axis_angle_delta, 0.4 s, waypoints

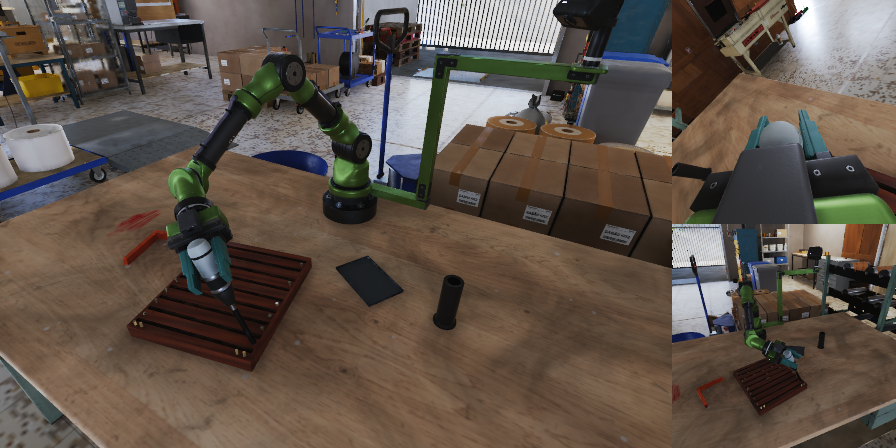R 592 61 192, 55 76 -35, 70 -65 -30, 41. Camera 871 459 586, -72 -42 -54, -51 86 1

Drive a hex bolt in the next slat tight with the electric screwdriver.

position: -0.9 1.0 1.1; rotation: -1.00 -0.04 0.00 4.9; gripper: 3.2
